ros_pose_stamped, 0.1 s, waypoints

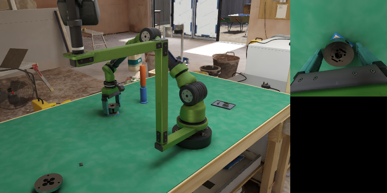R 476 78 28, 0 0 -100, -26 97 0, 94. Camera -605 806 596, 69 -62 -37, -67 -74 -3
pose: {position: {x: 0.4760, y: 0.0784, z: 0.0282}, orientation: {x: 0.130, y: -0.992, z: 0.001, w: 0.001}}
gripper: {position: 0.0937}

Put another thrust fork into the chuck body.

pose: {position: {x: 0.4752, y: 0.0792, z: 0.0407}, orientation: {x: 0.133, y: -0.991, z: 0.001, w: 0.002}}
